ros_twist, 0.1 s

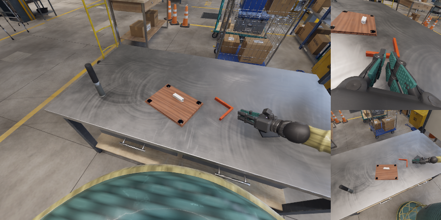R 647 -314 76, 64 62 -46, 67 -74 -7, 12. Camera 126 14 657, 63 12 -77, 19 -98 0

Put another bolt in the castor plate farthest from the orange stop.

twist: {linear: {x: -0.016, y: -0.092, z: -0.003}, angular: {x: 0.00, y: -0.14, z: 0.23}}
gripper: {position: 0.012}
